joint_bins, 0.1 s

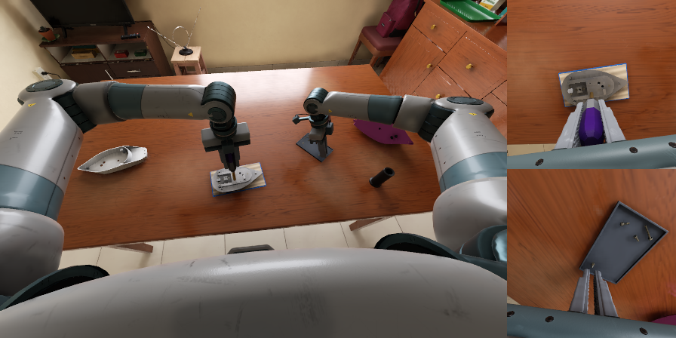R joints 69 43 -93 92 -109 98 -5, 554 -360 33, -22 -35 -91, 85 -53 0, 10. L joints 79 23 -91 120 -102 91 -75, 463 37 152, 0 0 -100, 13 -99 0, 29. Torso joints 741. Base. Camera 123 -8 689, 50 -5 -86, -9 -100 0

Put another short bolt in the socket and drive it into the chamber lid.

128 128 128 128 128 128 128 19 128 128 128 128 128 128 128 38 128 128 128 128
